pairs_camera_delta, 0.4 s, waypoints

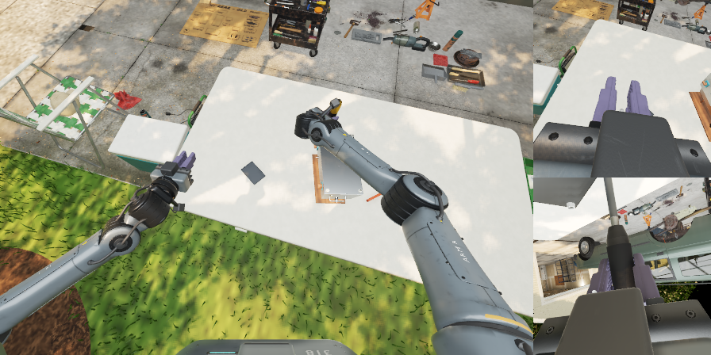R 256 -241 805, 61 -35 70, -69 -68 26, 30. L -247 -64 638, 17 -68 72, 98 17 -6, 18. Base. Head 0 69. Camera 1759, 0 -36 -93

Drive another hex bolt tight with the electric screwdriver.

R: position x=+0 y=+2 z=+4 rotation rx=-0.4 ry=-0.2 rz=+0.1 grip=-30 | L: position x=+0 y=+1 z=+0 rotation rx=-0.1 ry=+0.0 rz=+0.0 | head pan=-0.1 tilt=+0.0
